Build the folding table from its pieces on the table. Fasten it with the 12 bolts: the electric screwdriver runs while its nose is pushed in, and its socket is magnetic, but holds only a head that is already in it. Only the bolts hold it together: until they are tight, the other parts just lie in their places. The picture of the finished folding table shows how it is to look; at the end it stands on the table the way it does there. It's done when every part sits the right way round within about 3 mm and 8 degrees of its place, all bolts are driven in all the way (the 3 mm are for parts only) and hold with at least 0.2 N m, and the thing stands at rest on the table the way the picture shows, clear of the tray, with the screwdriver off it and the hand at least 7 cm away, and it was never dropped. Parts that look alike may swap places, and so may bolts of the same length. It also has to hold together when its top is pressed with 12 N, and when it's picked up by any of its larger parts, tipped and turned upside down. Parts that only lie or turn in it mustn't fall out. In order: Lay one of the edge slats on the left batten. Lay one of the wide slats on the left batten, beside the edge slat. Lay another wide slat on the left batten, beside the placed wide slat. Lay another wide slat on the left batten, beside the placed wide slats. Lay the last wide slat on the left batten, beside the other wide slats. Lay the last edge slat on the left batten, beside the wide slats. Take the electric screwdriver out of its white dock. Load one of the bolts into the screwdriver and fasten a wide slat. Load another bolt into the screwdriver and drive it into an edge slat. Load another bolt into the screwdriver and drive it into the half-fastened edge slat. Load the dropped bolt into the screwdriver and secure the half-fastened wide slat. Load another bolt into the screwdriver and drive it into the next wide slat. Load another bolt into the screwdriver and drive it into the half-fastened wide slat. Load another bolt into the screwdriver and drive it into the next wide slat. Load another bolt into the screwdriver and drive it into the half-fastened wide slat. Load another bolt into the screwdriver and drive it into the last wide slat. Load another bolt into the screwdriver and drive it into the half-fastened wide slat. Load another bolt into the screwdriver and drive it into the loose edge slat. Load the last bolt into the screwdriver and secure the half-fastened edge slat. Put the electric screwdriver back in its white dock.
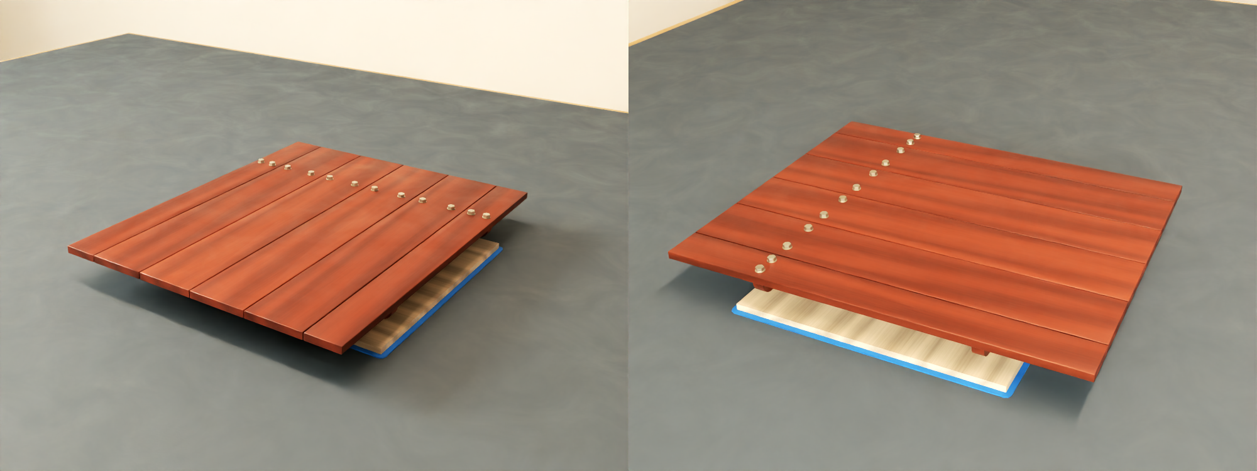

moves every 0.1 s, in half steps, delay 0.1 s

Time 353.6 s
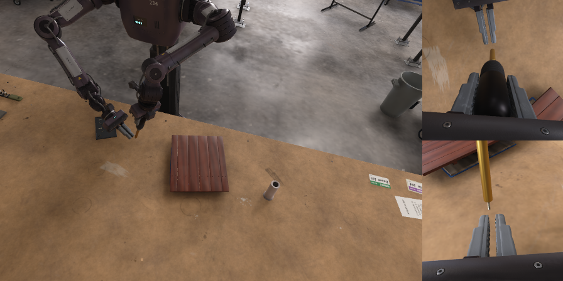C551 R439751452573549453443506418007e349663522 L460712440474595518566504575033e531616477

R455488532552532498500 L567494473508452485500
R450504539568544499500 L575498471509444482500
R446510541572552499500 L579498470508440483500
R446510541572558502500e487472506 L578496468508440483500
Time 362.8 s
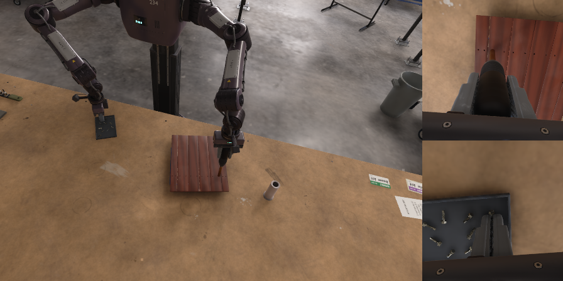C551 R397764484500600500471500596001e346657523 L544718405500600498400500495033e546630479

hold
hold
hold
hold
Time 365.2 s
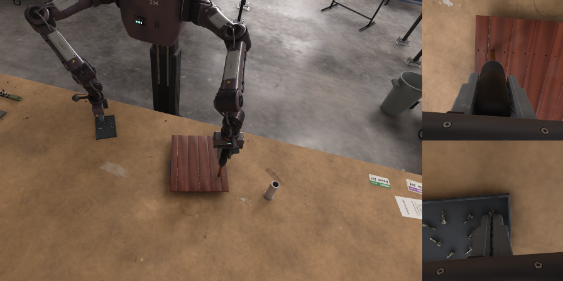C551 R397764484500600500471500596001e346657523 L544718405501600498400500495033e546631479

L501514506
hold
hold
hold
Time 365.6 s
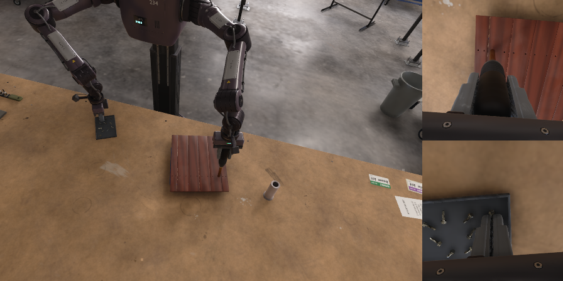C551 R397764484500600500471500596001e346657523 L544719405501600498400501495033e546631479

hold
hold
hold
hold
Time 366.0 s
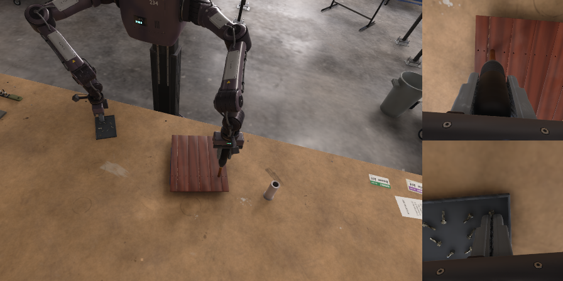C551 R397764484500600500471500596001e346657523 L544719405500600498400500494033e546631479

hold
hold
hold
hold
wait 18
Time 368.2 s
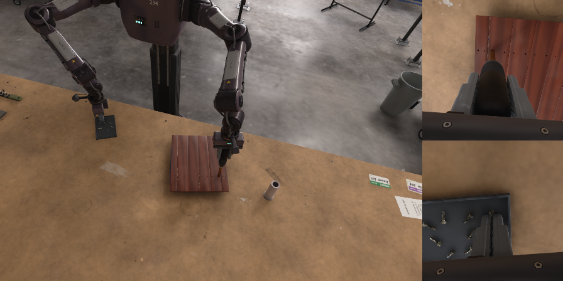C551 R397764484500600500471500596001e346657523 L544719405501600498400501495033e546631479

hold
hold
hold
hold
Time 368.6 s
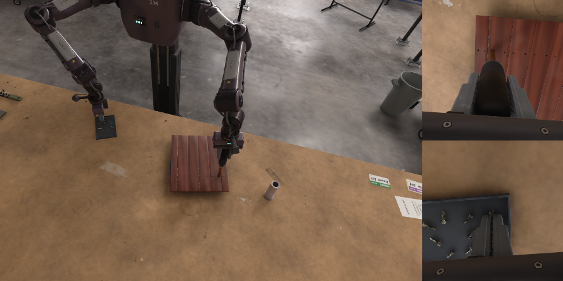C551 R397764484500600500471500596001e346657523 L544719405501600498400501495033e546631479

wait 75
R500498500
R500492500 L503508505
R504484498496496497500 L502502504
R513478494495484494500 L500490504
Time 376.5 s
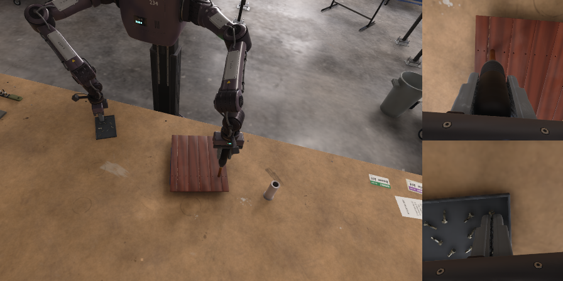C551 R397762483501600499469501595001e345656523 L544718405500600498400500495033e546631479

R524480484490468489500e494484501 L494478507
R536486474483452483500 L485470511500502500500e499480503
R547490469475438481500 L466462518502506504500
R553494462467428478500 L444470526503508505500
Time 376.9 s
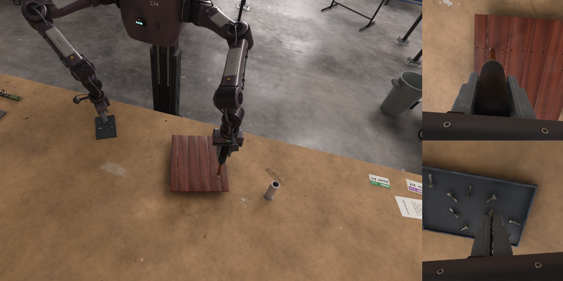C551 R405759477514598490439517578001e343653524 L541713406500600499400500498033e547627481

R556498458461422478500 L426482535503510507500
R559496457454420482500 L412490539504514509500
R559494457449422484500e504506498 L405494542504516509500
R556496460448428487500 L404494545504516509500
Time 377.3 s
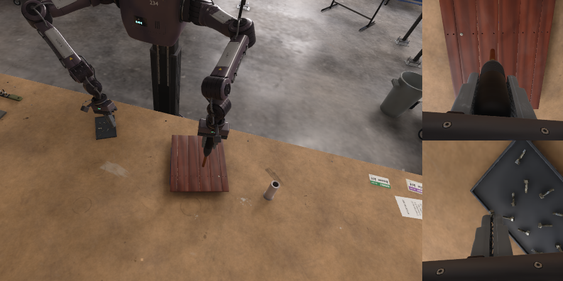C551 R420758466541587472412545512001e343654526 L520711415493600502401493509033e550625482

R555494461445434491500 L403492543505516511500e489496494
R555494461441438492500 L401492544505518511500e481490491
R556494460436442495500 L399490543502518510500e475484490
R556496458431444499500 L399492543502516510500
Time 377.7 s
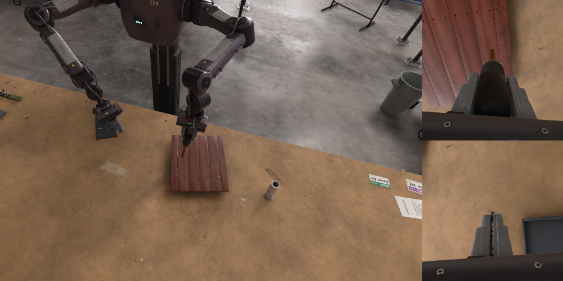C551 R431757458558572461420542457001e346658523 L501710423487599506403486520033e548623482

R555494461428446501500 L399492543503516512500
R552494465430454502500 L403494543503516512500e468502484
R542496472442466503500 L405492542503516512500
R527496483461478501500e522534496 L408492539502514510500
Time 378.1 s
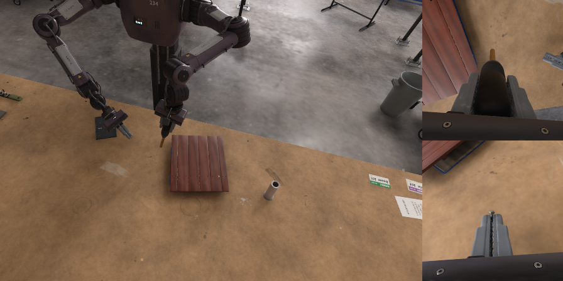C551 R442756450572551453442508419001e353665519 L479709432480597510408477532033e542623479

R514496491478488499500 L413494536502514510500
L415498535501514511500
L424504531500512509500e465508486
L443512524501508506500
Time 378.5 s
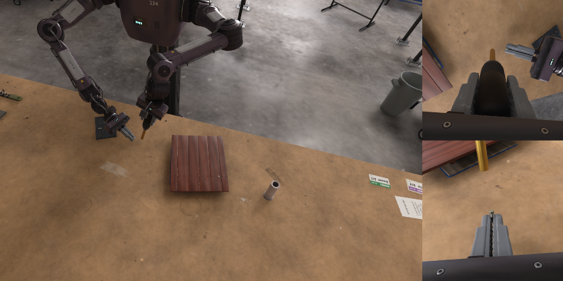C551 R444756449575546452446500416001e354668519 L458710440474595514414470541033e535625476

L466516516500504504500
L485514509
L497510508
hold
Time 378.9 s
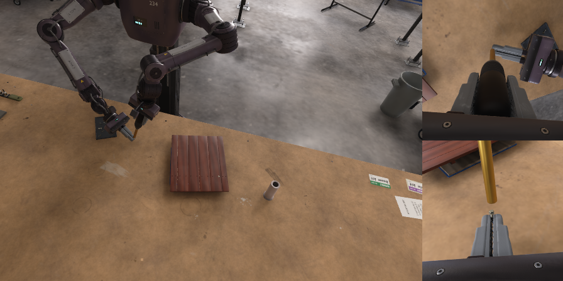C551 R444756449575546452446500416001e354668519 L455713441473595514415469542033e533627475

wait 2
R501498502
hold
L501496502501500502500
hold
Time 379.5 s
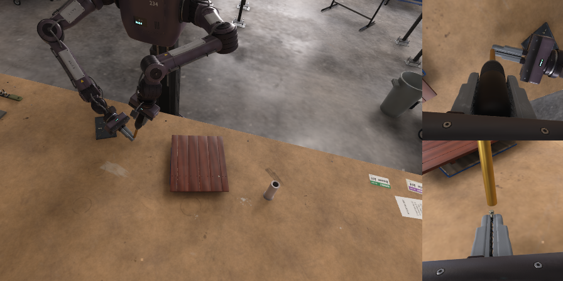C551 R444755449575546452446500416001e354668519 L455713441472595515415468542033e533627475

hold
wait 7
L500500504
L500504504
L500506504
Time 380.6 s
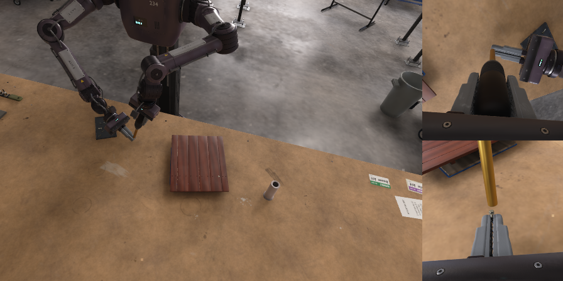C551 R444755449575546452446500416001e354668519 L455714442472595515415468542033e533628475

L500506504
L498504505
L498502505
L500500504
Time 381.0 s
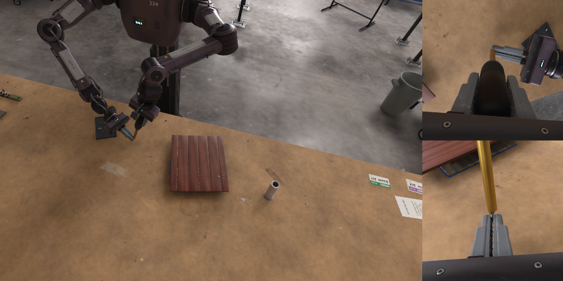C551 R444756449575546452446500416001e354668519 L454716442472595515415468542033e533629474

L501500506
L501500506498508501500
L502500504495522503500
L503500501491528504500
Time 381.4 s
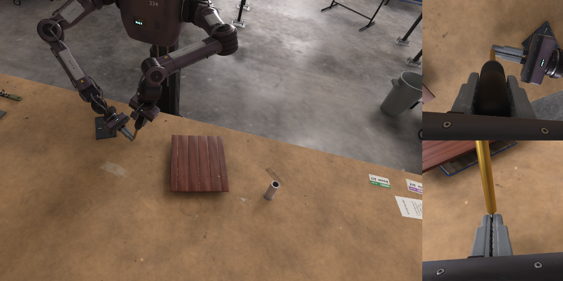C551 R444756449575547453446500416001e354668519 L455716442472595515417468547033e533628475

L499498498492530506500
L497498499492530506500
L496498500491530504500
L495496503489528505500
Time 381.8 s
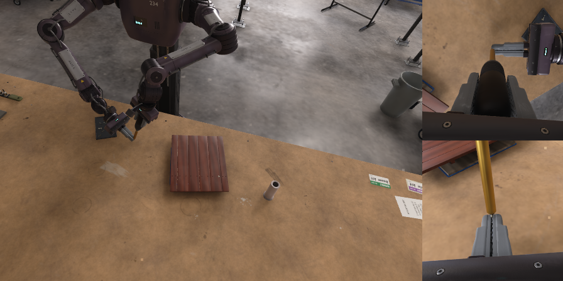C551 R444756448575546452446500416001e354668519 L454716442472595516432469566033e532627474

L495496504490528507500
L498496505490530507500
L499496507490530507500
L501496506491528509500
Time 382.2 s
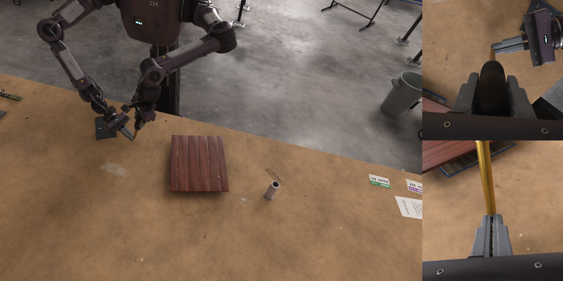C551 R444756449575546452446500416001e354668519 L454716442473595515453473584033e532626474

L504496505493528508500
L504498503491538509500
L501500502487550510500e488486499
L498498501481562511500
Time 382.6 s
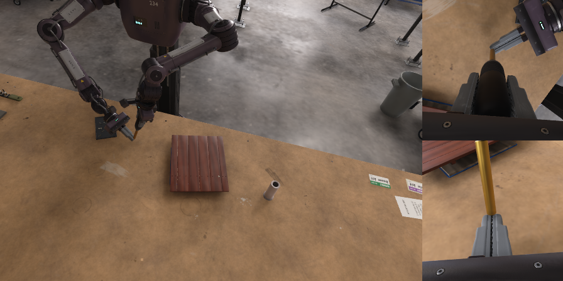C551 R444756449575546452446500416001e354668519 L455716442471595515476477594033e532624475

L497498504479572512500
L499498503477576513500
L500498504478576515500e485480501
L502498504478574515500
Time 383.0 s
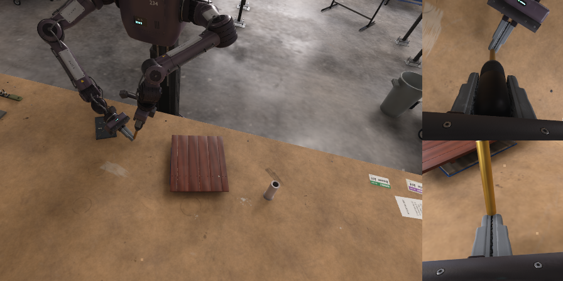C551 R444756449575546452446500416001e354668519 L454717442472595516532493595033e530619475

L500498504480570514500e488494499
L499498503485554509500
L499498503490532507500
L499498503495516504500
